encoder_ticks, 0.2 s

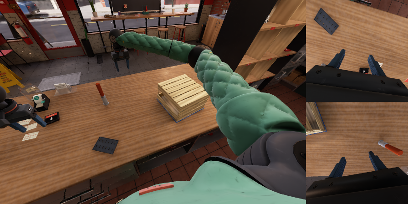R joints 85 28 -81 80 -96 95 -140, 913 -90 1103, 0 0 -100, -20 98 0, 70. L joints 63 74 -65 126 84 -94 50, 598 401 1062, -1 0 -100, 0 100 0, 70. Torso joints 763. Base. Head -21 46. Camera 139 -26 1522, 64 -25 -72, -36 -93 1
3012,2363,1129,2960,956,3133,460,70,2770,2895,1314,3480,3003,983,2615,70,763,0,0,2048,1806,2571

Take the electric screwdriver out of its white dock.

3020,2304,1127,2914,954,3135,474,65,2771,2894,1314,3481,3003,982,2617,70,762,0,0,2048,1807,2571
